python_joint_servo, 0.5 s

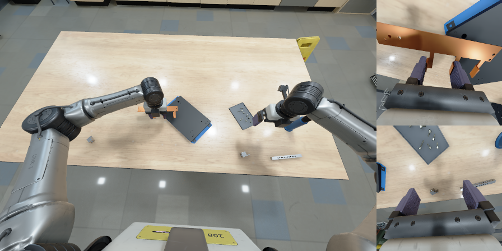R joints 65 64 -67 119 80 -95 52, 439 -320 158, 0 0 -100, 0 -100 0, 94. L joints 69 37 -82 103 75 -95 73, 484 168 80, -10 8 -99, 12 -99 -9, 53. Torso joints 281. Base. Camera 216 3 644, 36 2 -93, 5 -100 0
right.servo_j([1.128, 1.116, -1.173, 2.076, 1.402, -1.659, 0.914])
right.gripper.move(0.094)
left.servo_j([1.201, 0.651, -1.436, 1.804, 1.316, -1.663, 1.268])
left.gripper.move(0.053)
torso.move(0.281)
base.move(0.000, 0.000, 0.000)

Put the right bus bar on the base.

right.servo_j([1.126, 1.116, -1.174, 2.077, 1.400, -1.656, 0.916])
left.servo_j([1.271, 0.390, -1.494, 1.585, 1.368, -1.687, 0.697])
left.gripper.move(0.043)
torso.move(0.282)
